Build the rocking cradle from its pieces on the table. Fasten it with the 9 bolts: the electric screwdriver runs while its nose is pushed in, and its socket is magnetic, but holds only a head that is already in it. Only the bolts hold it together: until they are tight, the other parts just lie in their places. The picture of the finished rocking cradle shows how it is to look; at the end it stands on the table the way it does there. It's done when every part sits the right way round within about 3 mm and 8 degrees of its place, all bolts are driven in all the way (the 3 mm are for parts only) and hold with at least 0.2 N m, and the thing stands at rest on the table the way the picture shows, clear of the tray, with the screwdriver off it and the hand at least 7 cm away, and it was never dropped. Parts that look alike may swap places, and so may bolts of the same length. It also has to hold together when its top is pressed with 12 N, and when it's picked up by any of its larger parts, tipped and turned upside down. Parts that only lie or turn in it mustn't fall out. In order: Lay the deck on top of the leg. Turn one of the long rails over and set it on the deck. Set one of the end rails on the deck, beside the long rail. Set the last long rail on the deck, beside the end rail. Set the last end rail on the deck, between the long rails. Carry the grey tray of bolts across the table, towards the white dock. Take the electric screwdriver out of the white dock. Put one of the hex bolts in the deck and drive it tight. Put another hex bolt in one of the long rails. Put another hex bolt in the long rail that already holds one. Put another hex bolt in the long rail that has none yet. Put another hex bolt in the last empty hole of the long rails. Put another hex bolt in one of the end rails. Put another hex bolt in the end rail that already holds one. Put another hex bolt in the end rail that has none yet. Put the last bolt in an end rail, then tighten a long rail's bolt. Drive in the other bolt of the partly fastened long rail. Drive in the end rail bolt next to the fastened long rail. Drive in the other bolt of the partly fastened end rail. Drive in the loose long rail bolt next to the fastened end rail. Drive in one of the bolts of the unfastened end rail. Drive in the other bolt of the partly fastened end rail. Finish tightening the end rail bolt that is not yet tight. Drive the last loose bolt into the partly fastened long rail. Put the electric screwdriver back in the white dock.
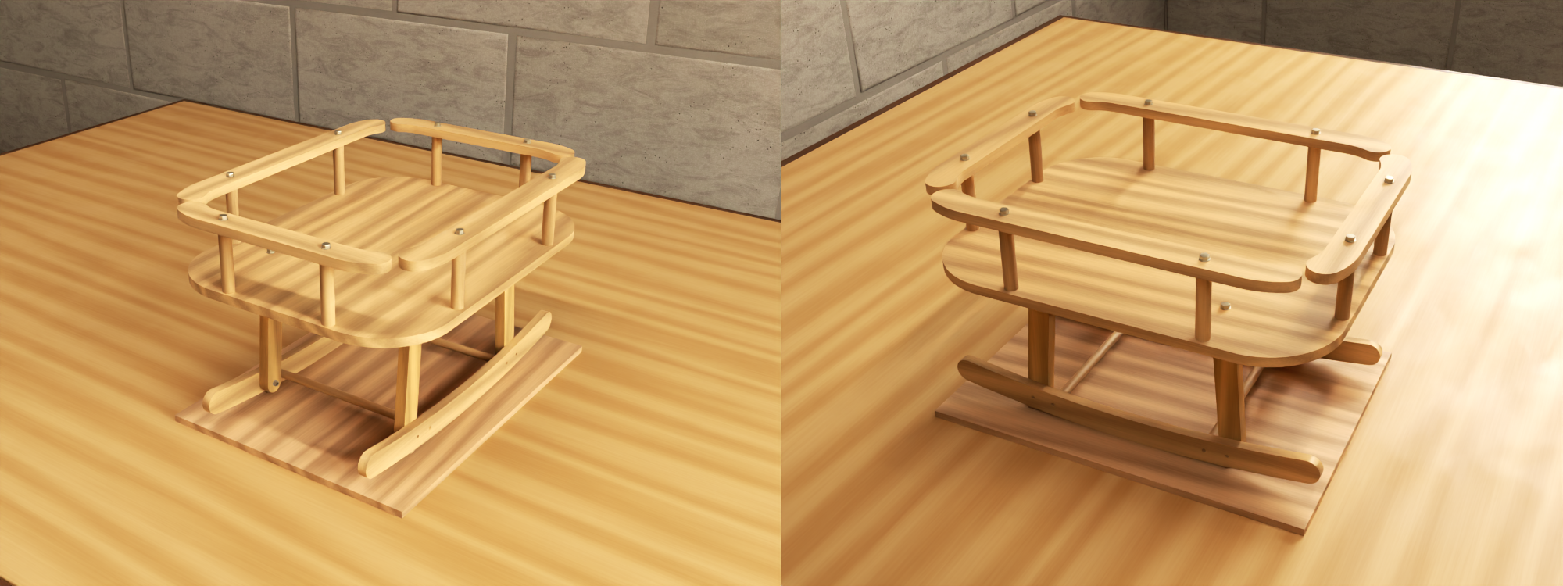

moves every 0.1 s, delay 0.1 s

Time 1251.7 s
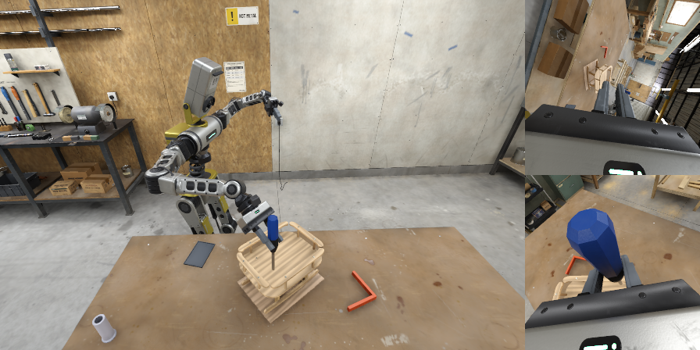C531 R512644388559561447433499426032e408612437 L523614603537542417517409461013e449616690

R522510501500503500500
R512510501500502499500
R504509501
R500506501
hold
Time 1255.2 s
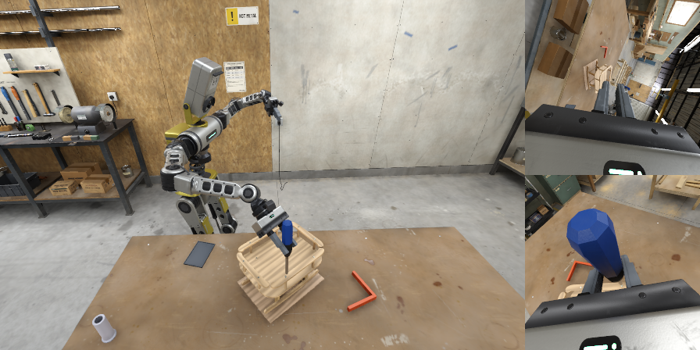C531 R520649388557560444430500428032e420612439 L523614603537542417517409461013e449617690

hold
hold
hold
hold
hold
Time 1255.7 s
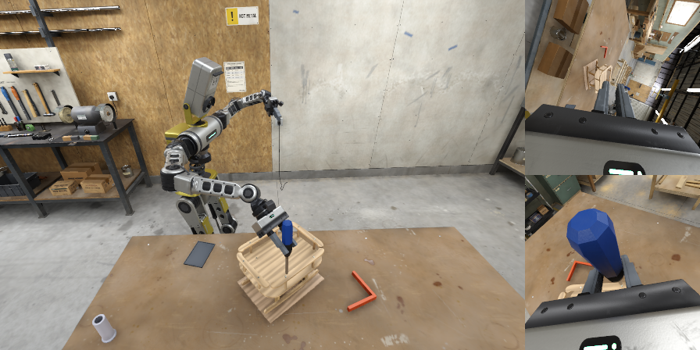C531 R520649388557560444430500428032e420612439 L523614603537542417517409461013e449617690

hold
hold
hold
hold
hold
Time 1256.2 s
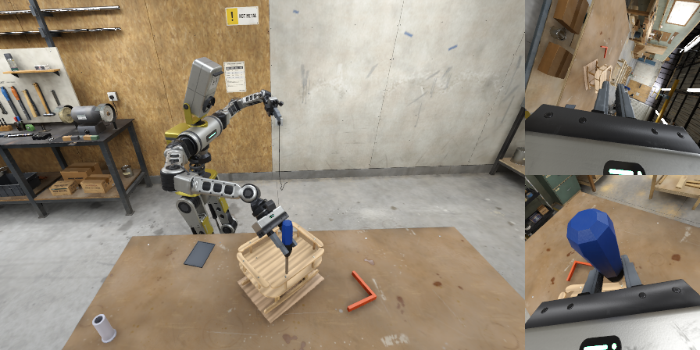C531 R520649388557560444430500428032e420612439 L523614603537542417517409461013e449617690

hold
hold
hold
hold
hold
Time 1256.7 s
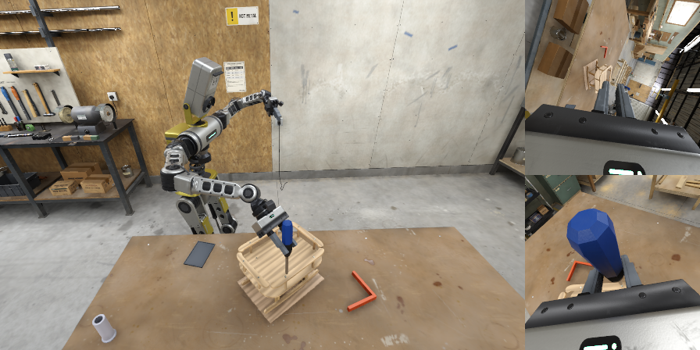C531 R520649388557560444430500428032e420612439 L523614603537542417517409461013e449617690

hold
hold
hold
hold
hold
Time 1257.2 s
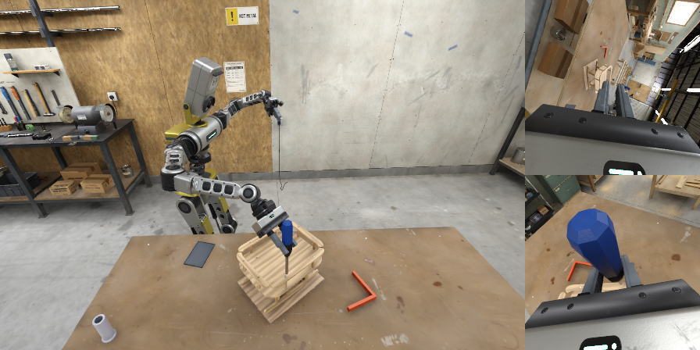C531 R520649388557560444430500428032e420612439 L523614603537542417517409461013e449617690

hold
hold
hold
hold
hold
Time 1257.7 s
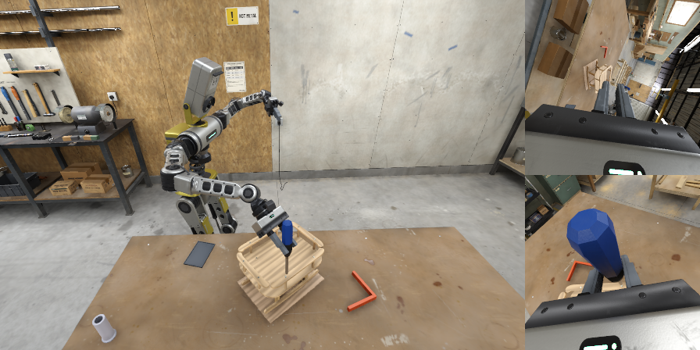C531 R520649388557560444430500428032e420612439 L523614603537542417517409461013e449617690

hold
hold
hold
hold
hold
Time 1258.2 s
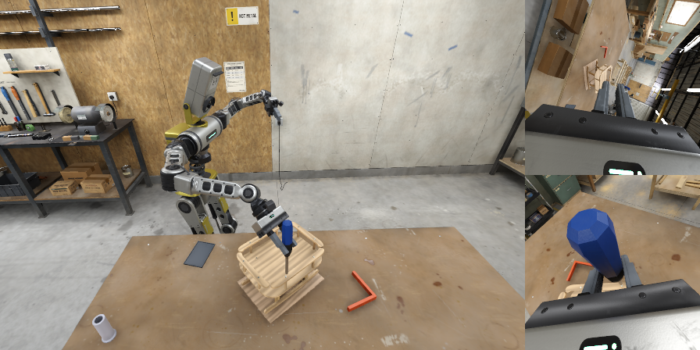C531 R520649388557560444430500428032e420612439 L523614603537542417517409461013e449617690

hold
hold
hold
hold
hold
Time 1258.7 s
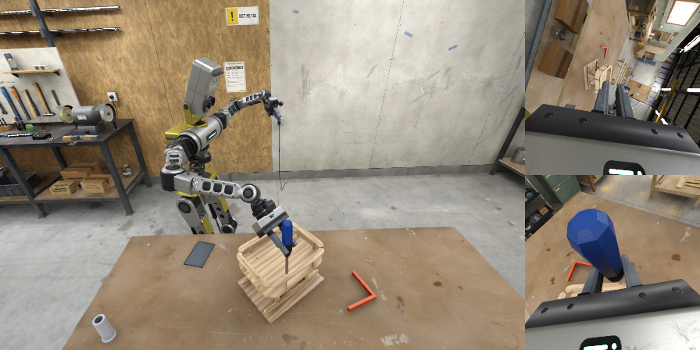C531 R520649388557560444430500428032e420612439 L523614603537542417517409461013e449617690

hold
hold
R499499501
R499501501
R499502501
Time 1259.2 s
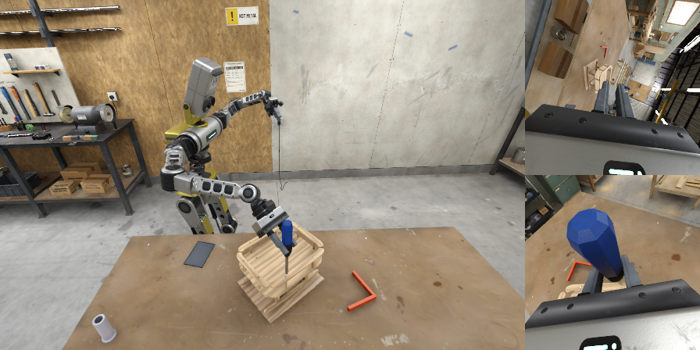C531 R520650388557560444430500428032e420612439 L523614603537542417517409461013e449617690

R498504501
R498505501
R498505501
R499504501500500501500
R499503501
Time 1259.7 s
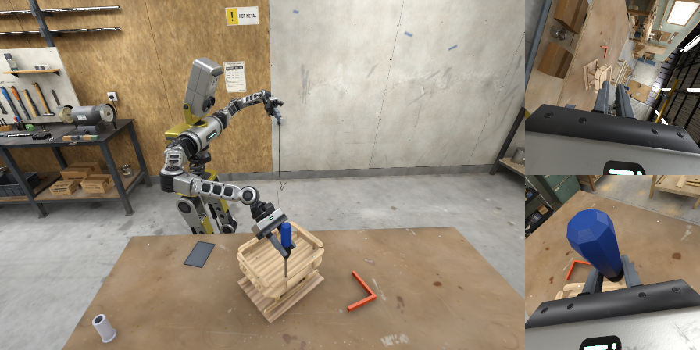C531 R520652388557560444430500428032e419613439 L523614603537542417517409461013e449617690

R500502501
R500500500
hold
hold
hold
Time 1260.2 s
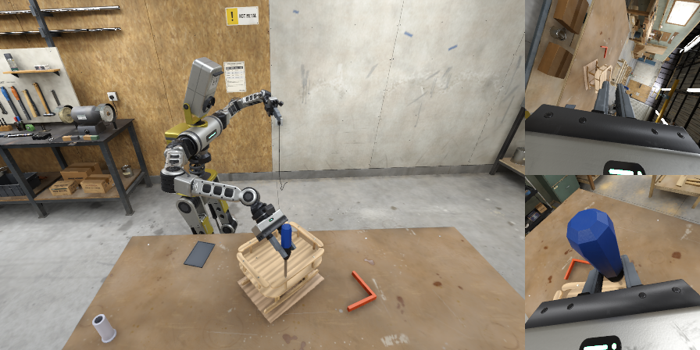C531 R520654388557561445430500428032e419613439 L523614603537542417517409461013e449617690

hold
hold
hold
hold
hold
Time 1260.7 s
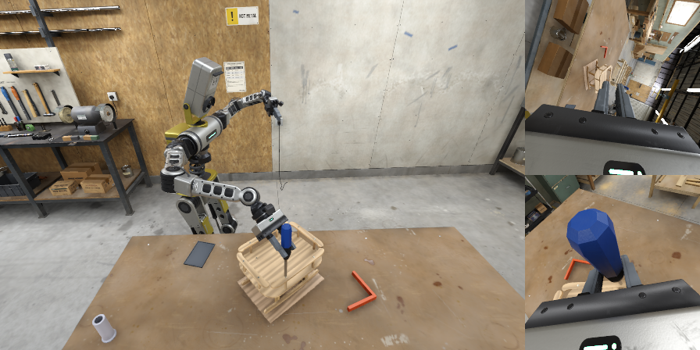C531 R520653388557561444430500428032e419613439 L523614603537542417517409461013e449617690

hold
hold
hold
R500500501
R501501501
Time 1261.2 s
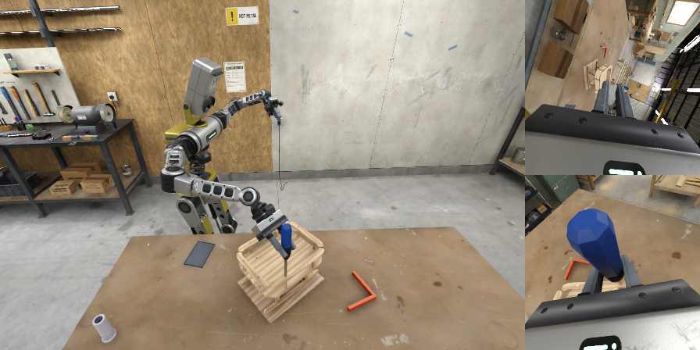C531 R520653388557561444430500428032e419613439 L523614603537542417517409461013e449617690

hold
R499500500
R499501500
R499501500
hold
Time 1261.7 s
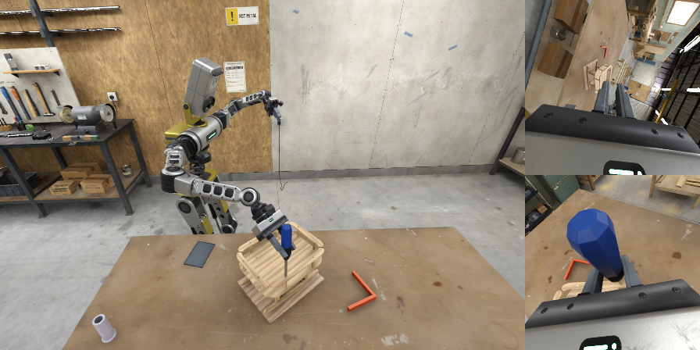C531 R520654389557561444430500428032e420613439 L523614603537542417517409462013e449616690

hold
hold
hold
hold
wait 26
R500500500
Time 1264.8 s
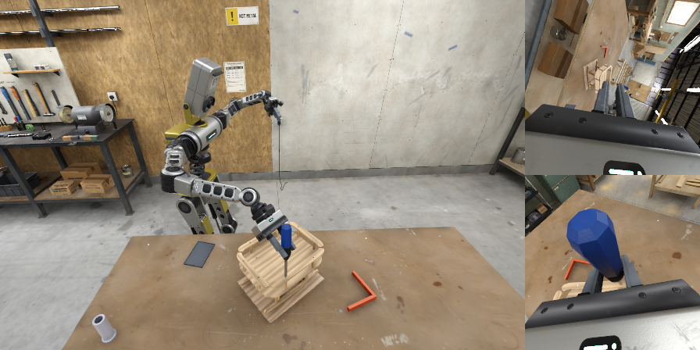C531 R520654389557560444430500428032e419613439 L523614603537542417517409462013e449617690

R500499500
R500498500
R500497500
R500495501
R500491501
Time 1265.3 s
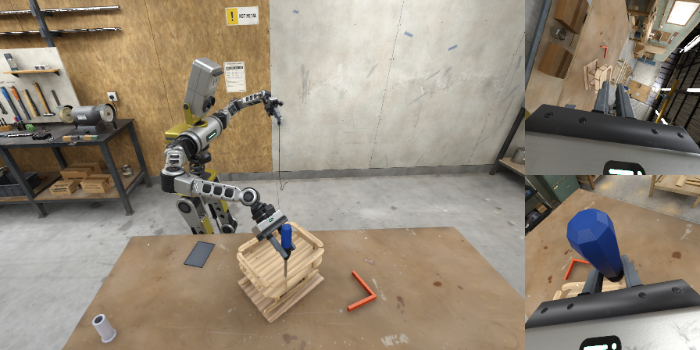C531 R520654389556561444430500429032e419613439 L523614603537542417517409461013e449617690

R500489501
R500490500
R500492500
R501495500
hold
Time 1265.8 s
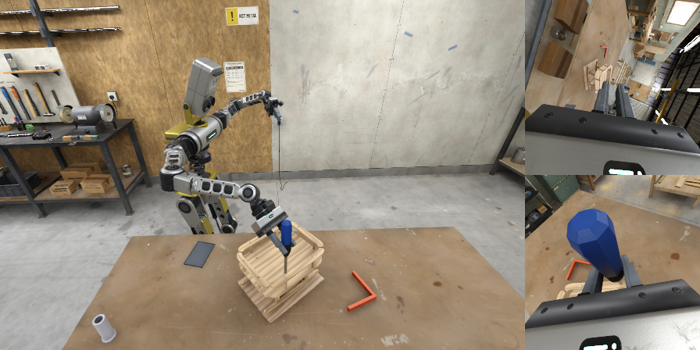C531 R520650389557561444430500428032e419612439 L523614603537542417517409461013e449617690

hold
hold
hold
hold
hold
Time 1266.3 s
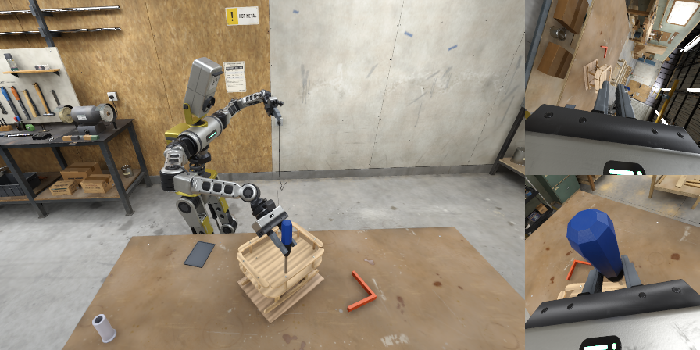C531 R520650389557561444430500428032e420612439 L523614603537542417517409461013e449617690

hold
R499498500
hold
hold
R500499501
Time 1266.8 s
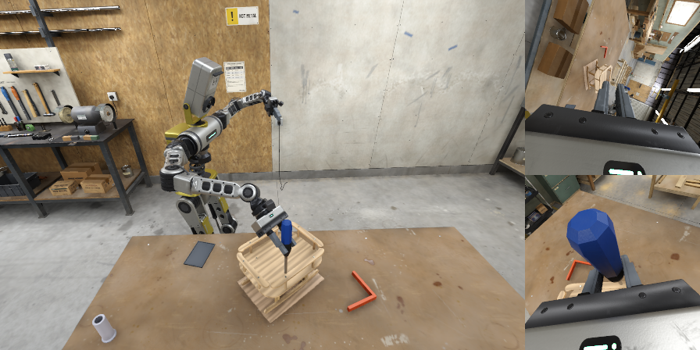C531 R520649388557561444430500428032e419612439 L523614603537542417517409461013e449617690

hold
hold
hold
hold
hold
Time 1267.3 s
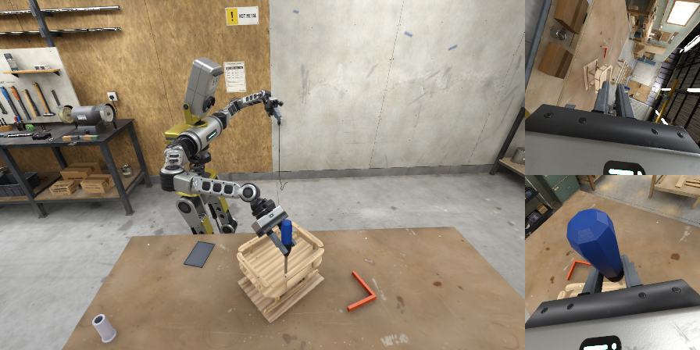C531 R520649389557561444430500428032e419612439 L523614603537542417517409461013e449617690

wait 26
R500500500
R500501500
R499503500
R499505500
R499505500
R499504500
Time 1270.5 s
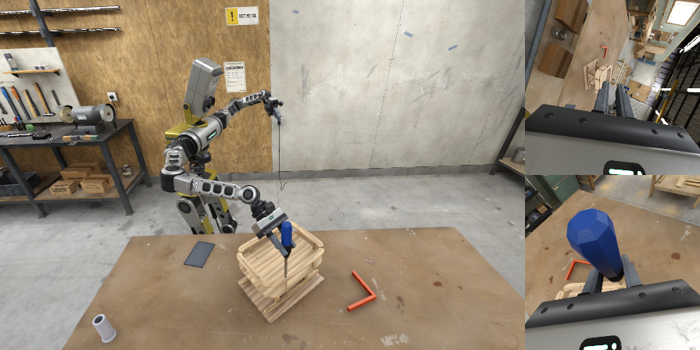C531 R520652388557561444430500428032e419612439 L523614603537542417517409461013e449617690

R499503500
hold
R500499501
R500499501
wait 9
R500499500
hold
R500500500
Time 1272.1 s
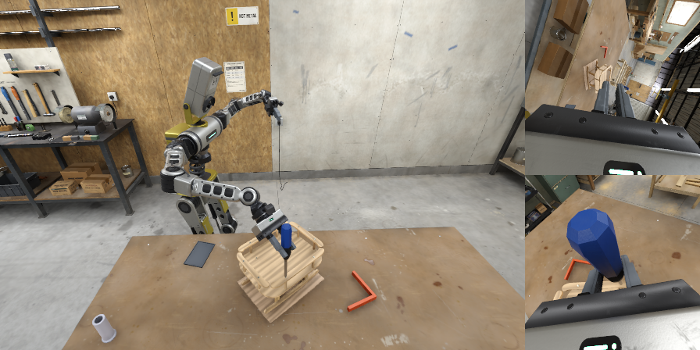C531 R520653388557561444430500428032e419613439 L523614603537542417517409461013e449617690

R500501500
hold
R499500500
R499501501
hold
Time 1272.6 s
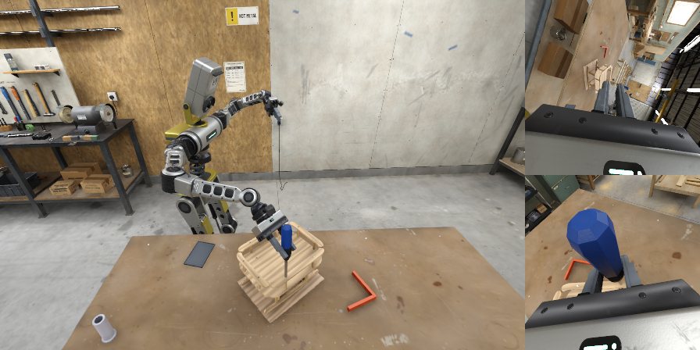C531 R520654388557561445430500428032e420613439 L523614603537542417517409461013e449617690

hold
hold
hold
hold
hold
R500499501
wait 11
R500500501
R500501501
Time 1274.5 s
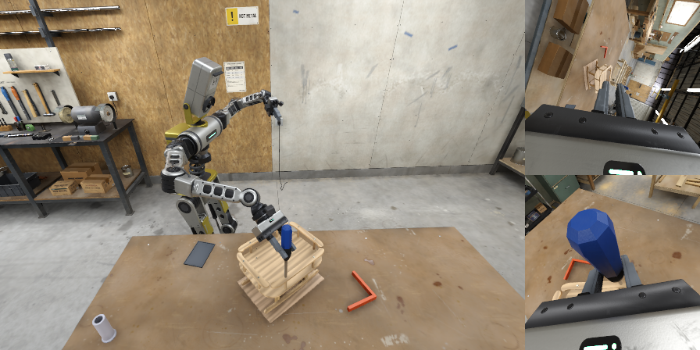C531 R520654388557561444430500428032e420613439 L523614603537542417517409461013e449617690

hold
R499502501
R500503501
R500504500
R500504500501500500500
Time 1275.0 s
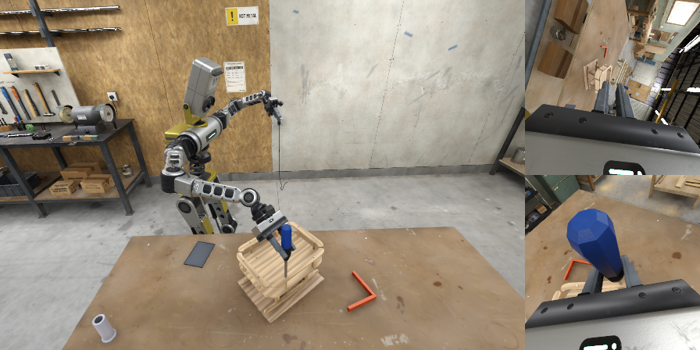C531 R520655389557560444430499429032e420613439 L523614603537542417517409462013e449616690

R500504500
R500505500
R500506500
R500506499
R500506499
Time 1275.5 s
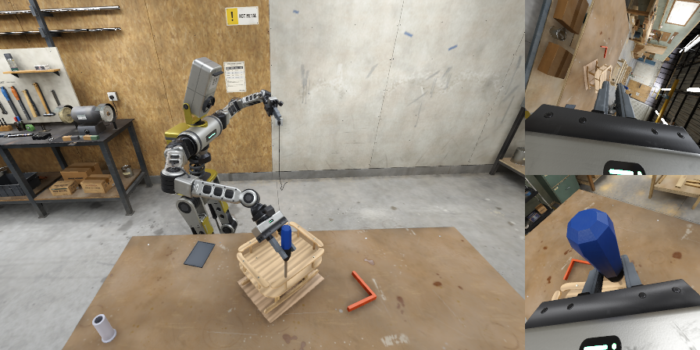C531 R520655389557560444430500429032e420614439 L523614603537542417517409462013e449616690

R500506500
hold
hold
hold
hold
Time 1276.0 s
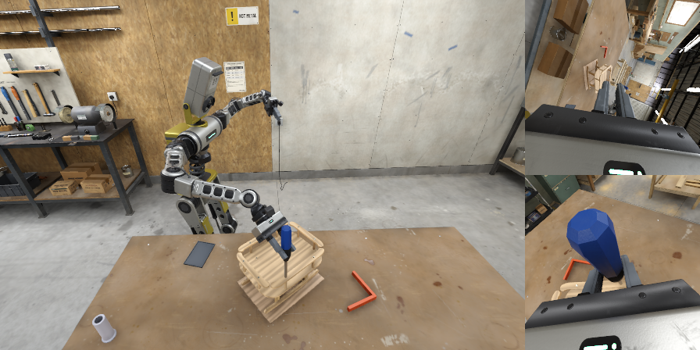C531 R520655389557560444430499429032e420614439 L523614603537542417517409462013e449616690

hold
hold
hold
hold
R501505500
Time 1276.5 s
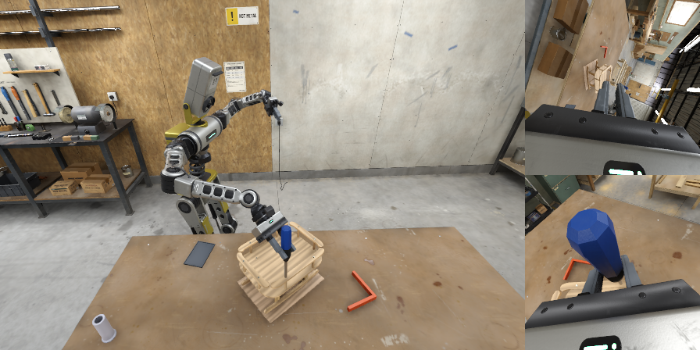C531 R520655389557560444430500429032e420614439 L523614603537542417517409462013e449617690

hold
R501505500
R501506500
R501507500
R500507500
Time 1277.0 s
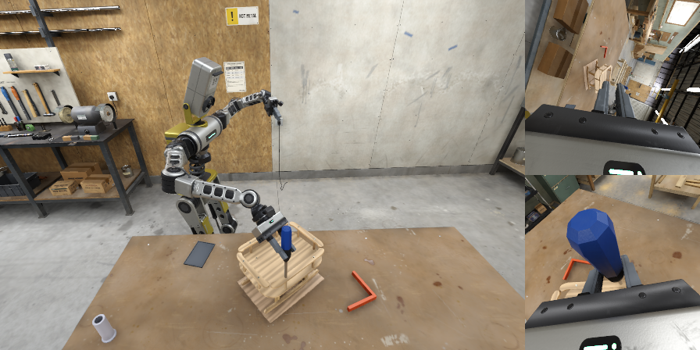C531 R520656389557560444430499429032e420614439 L523614603537542417517409462013e449616690

hold
R500507499
hold
R501507499
hold
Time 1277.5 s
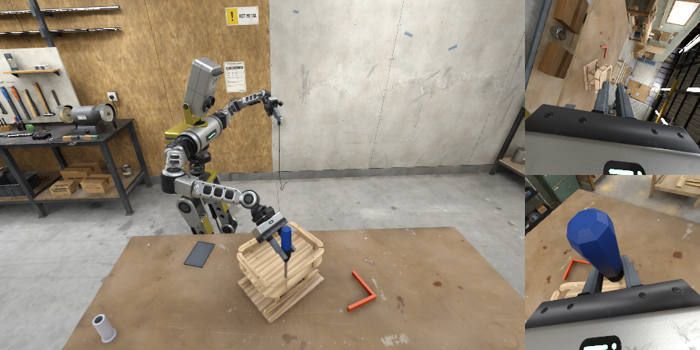C531 R520656389557560444430500428032e420614439 L523614603537542417517409462013e449616690

hold
hold
hold
hold
hold
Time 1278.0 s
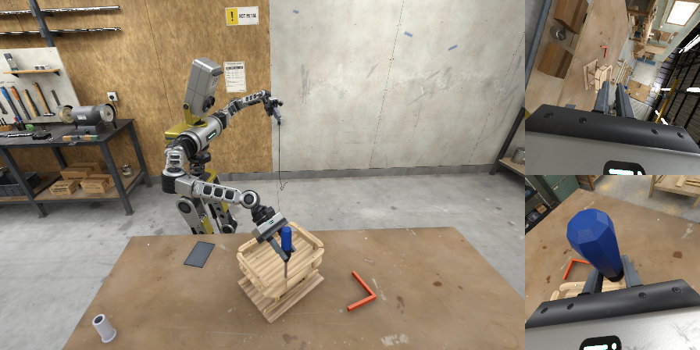C531 R520656389557560444430499429032e420614439 L523614603537542417517409462013e449617690

hold
hold
hold
hold
hold
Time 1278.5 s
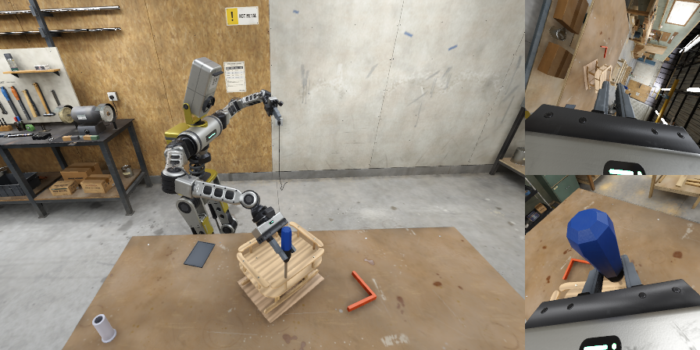C531 R520656389557560444430499429032e420614439 L523614603537542417517409462013e449617690

hold
hold
hold
hold
hold
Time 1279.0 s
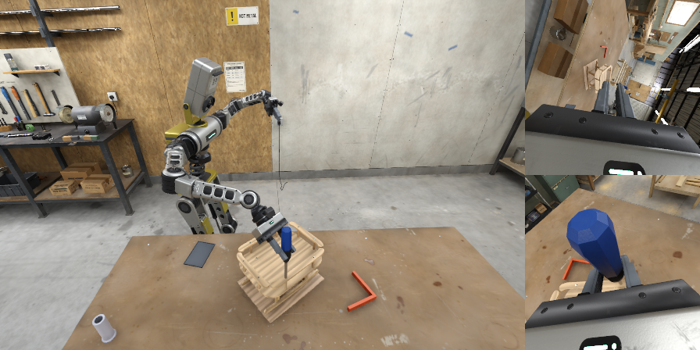C531 R520657389557560444430499429032e420614439 L523614603537542417517409462013e449617690

hold
hold
hold
hold
hold
